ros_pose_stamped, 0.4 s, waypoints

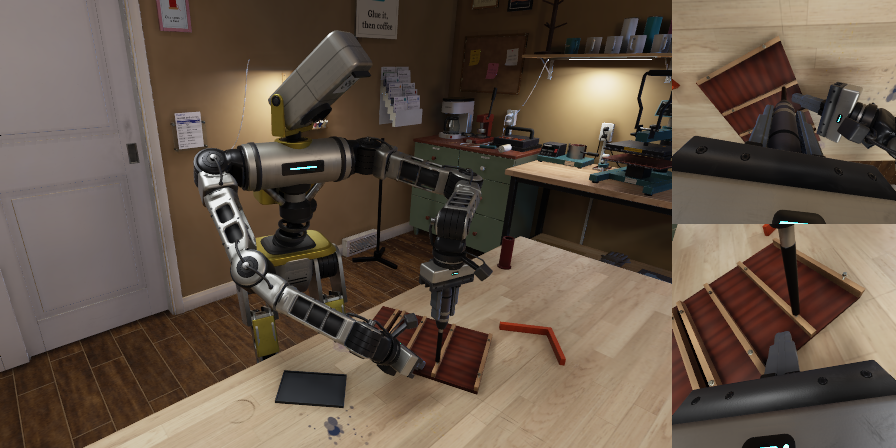R 482 137 24, -10 78 -62, 99 14 2, 0. L 499 177 165, 0 0 -100, 0 -100 0, 29. Base. Camera 1118 -376 679, -85 39 -36, 42 91 0
right_pose: {position: {x: 0.4815, y: 0.1372, z: 0.0237}, orientation: {x: -0.589, y: -0.681, z: -0.291, w: 0.324}}
right_gripper: {position: 0.0000}
left_pose: {position: {x: 0.4992, y: 0.1767, z: 0.1653}, orientation: {x: -1.000, y: -0.001, z: -0.001, w: 0.002}}
left_gripper: {position: 0.0295}
base: {forward: 0.0000, left: 0.0000, turn_left: 0.000}

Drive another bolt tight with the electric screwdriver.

right_pose: {position: {x: 0.4795, y: 0.1336, z: 0.0119}, orientation: {x: -0.596, y: -0.683, z: -0.278, w: 0.319}}
left_pose: {position: {x: 0.5000, y: 0.1774, z: 0.1554}, orientation: {x: -1.000, y: 0.000, z: 0.000, w: -0.001}}
left_gripper: {position: 0.0004}
